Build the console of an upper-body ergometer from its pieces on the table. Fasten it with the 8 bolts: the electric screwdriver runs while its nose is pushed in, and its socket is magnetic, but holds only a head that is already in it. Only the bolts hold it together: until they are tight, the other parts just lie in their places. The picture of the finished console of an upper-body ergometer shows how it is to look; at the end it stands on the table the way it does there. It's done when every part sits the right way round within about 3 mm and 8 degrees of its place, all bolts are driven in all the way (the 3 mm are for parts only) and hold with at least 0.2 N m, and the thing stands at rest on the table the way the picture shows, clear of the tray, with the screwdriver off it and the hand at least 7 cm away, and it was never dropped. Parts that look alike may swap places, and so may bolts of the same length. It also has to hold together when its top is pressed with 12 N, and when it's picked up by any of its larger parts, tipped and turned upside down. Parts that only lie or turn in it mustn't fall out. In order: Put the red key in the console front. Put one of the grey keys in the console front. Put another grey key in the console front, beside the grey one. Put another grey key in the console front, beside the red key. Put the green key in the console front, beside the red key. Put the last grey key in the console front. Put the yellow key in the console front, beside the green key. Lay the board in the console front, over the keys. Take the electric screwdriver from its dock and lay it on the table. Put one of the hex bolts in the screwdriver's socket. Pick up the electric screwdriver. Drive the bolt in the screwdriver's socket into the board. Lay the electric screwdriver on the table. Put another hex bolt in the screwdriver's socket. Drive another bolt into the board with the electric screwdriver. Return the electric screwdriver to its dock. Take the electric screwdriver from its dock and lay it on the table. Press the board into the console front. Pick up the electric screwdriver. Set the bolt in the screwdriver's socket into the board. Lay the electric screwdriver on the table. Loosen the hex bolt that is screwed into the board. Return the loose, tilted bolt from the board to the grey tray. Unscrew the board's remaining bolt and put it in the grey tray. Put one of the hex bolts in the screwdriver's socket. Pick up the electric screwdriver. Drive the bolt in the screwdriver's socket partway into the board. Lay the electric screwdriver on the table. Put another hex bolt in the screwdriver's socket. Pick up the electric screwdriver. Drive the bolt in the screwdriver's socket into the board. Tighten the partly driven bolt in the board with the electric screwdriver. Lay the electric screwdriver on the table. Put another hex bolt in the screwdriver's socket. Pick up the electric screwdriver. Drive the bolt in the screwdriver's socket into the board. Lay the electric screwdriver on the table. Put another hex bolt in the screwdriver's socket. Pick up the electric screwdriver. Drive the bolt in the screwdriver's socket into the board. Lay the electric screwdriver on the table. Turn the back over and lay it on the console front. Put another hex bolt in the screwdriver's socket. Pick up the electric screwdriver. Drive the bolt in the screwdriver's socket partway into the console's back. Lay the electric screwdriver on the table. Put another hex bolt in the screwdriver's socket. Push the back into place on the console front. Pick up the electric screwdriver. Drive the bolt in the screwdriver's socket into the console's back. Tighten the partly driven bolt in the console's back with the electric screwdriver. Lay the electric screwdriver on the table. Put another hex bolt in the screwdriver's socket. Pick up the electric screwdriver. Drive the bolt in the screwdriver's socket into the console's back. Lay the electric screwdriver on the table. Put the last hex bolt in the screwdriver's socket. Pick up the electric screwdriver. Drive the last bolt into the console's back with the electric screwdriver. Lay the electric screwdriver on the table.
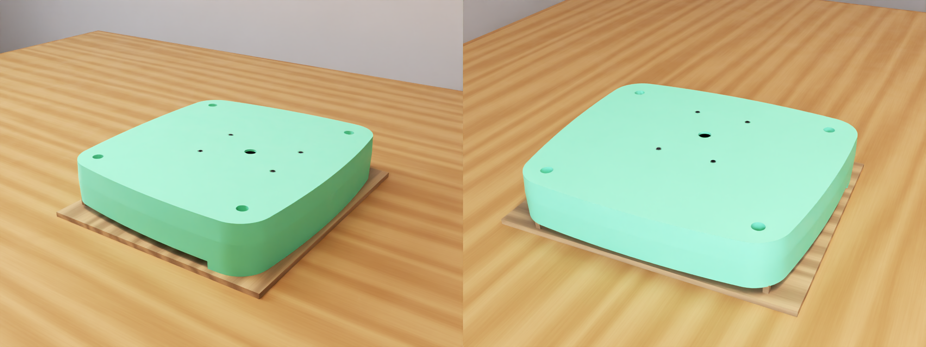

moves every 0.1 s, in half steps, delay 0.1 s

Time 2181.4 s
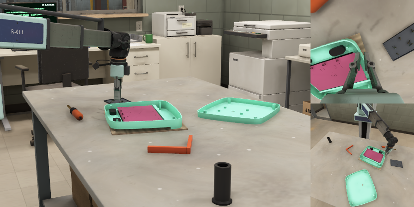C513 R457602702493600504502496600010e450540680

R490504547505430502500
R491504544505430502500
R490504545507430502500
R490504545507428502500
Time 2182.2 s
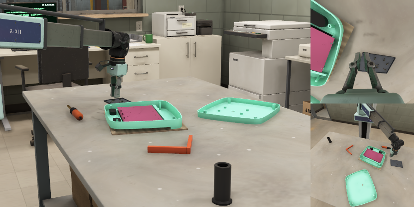C513 R454603718488599504426488566010e449541695

R491502544509430501500
R490502545509430501500
R490502545511428500500
R490502547511428500500
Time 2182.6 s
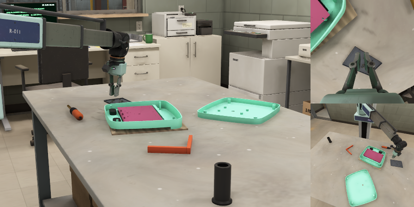C513 R453604726486599504406485529010e449542702

R490504547510430498500
R490506547510430498500
R490506545511430500500
R491504544511430500500
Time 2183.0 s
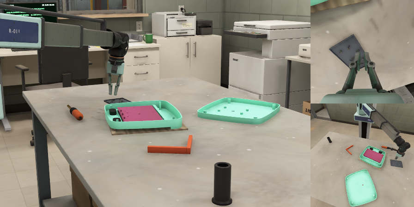C513 R452604734485599505402485487010e449542709

R490502545513430499500
R490502547513430499500
R488502547513430499500
R490504547512430497503
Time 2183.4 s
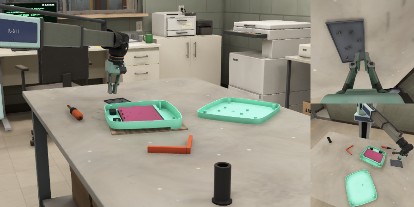C513 R450605743483598506416488447010e449543716

R490504545512430497500
R491504542514432497500
R491510538513438499495
R493518531511450500500
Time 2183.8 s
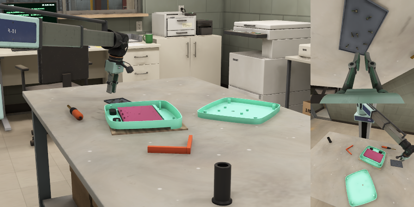C513 R448606751482598506445495417013e448544724

R495528521506466500500
R498534511504482499500
R499526503
R500514500
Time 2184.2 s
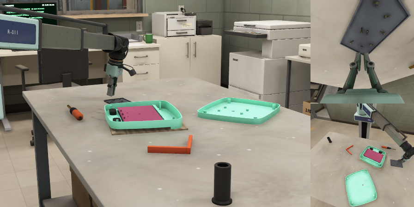C513 R447610755481598506462498408008e448548728

hold
hold
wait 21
R500504500
R500512500500496500500
